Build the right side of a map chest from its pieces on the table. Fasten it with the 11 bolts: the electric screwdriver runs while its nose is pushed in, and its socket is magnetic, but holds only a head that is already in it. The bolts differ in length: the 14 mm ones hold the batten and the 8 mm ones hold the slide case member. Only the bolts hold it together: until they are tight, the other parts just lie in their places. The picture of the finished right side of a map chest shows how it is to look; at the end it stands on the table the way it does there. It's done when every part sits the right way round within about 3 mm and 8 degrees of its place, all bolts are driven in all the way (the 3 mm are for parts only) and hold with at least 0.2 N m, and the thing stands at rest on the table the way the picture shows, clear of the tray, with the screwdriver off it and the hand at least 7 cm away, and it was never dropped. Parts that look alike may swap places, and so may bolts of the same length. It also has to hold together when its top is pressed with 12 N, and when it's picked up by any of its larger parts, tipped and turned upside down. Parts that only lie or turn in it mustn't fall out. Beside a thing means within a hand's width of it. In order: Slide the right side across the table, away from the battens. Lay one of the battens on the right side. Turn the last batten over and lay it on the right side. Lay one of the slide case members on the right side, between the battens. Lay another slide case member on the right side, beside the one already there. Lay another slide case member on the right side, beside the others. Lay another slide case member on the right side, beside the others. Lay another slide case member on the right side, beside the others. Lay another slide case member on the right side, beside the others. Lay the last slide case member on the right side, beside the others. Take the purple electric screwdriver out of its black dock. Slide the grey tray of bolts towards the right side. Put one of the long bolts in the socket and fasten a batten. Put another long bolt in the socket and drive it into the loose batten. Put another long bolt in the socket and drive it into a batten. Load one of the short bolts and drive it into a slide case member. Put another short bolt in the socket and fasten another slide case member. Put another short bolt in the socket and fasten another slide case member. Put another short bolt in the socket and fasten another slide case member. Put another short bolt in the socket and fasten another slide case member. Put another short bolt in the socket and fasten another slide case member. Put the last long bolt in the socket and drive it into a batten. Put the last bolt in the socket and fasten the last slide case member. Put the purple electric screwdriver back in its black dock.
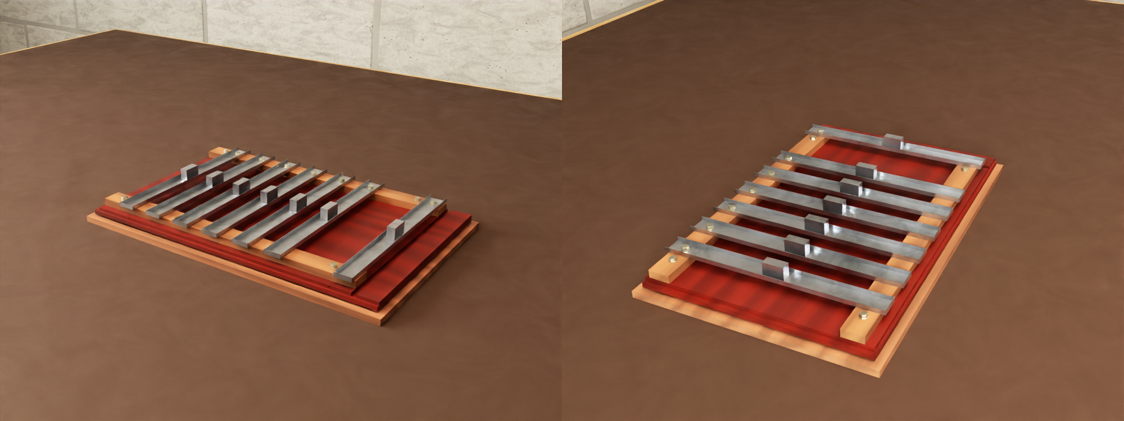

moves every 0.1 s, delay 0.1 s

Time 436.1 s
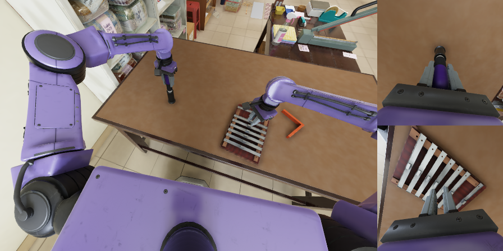C562 R577635330500600500468500595027e623555264 L474625384499600501409499542031e427546319

R521498491500483498500 L500485500e498496498
R531497487499475497500 L500476500
R540497483498467496500 L501466500
R548496481497462495500 L501458500
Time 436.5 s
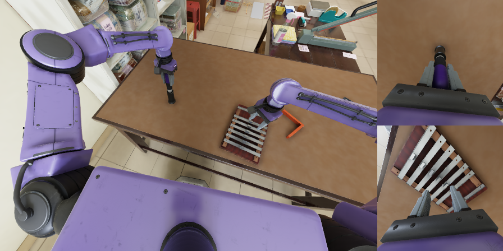C562 R583635327502600500453501589050e626557259 L474622384499600500409499542031e426545318

R553496479496459495500 L500453501
R554495479496457495500 L499454498
R553496478495457495500 L496458491e492484490
R551497478494457495500 L493465481
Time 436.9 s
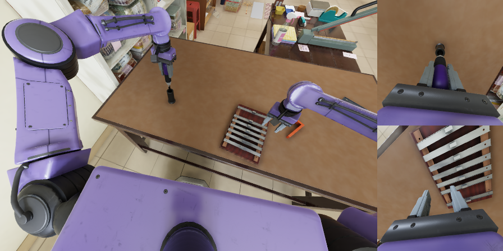C562 R599633321507600499420507560050e631560248 L474608384499600500409499542031e427539316

R551496478494457494500 L488476469
R551494479493457494500 L485488457
R552493480492457495500 L482500445
R552494480491458495500 L482507439e454490471
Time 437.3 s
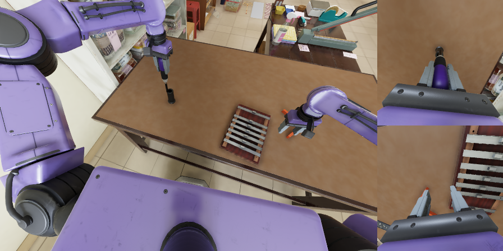C562 R615632314514599498402514515050e634564237 L471599376499600501409499542031e419533310

R553495479491458495500 L484509441
R553495478491458495500 L487508449
R553496478490458495500 L490505462
R554497478489458496500 L494503474
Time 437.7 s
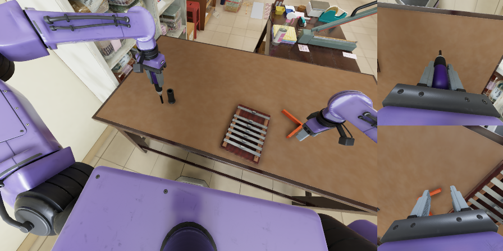C562 R632630308520598497407518467050e634568227 L466602358500600501409499542031e406530301

R554498478488458496500 L497502486
R554498478488458496500
R554498478487459496500
R552498478487461496500
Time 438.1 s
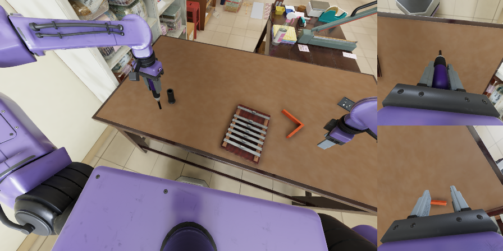C562 R650629301526597495433514427050e634572220 L464603352499600500409499542031e402530298

R547498481488464496500
R538498484490470497500
R527498489492477498500
R517499493494485498500
